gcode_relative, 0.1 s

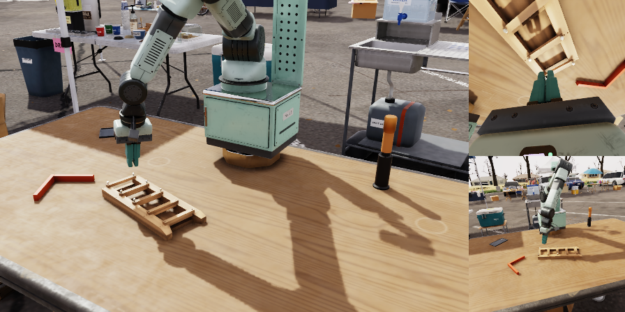R 402 -159 102, -5 -18 -98, 81 -58 7, 6. Camera 1232 675 616, -78 -47 -40, -52 86 0

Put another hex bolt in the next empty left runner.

G91 G1 X11.5 Y17.9 Z0.0 A-2.3 B1.4 C1.0 S0.4
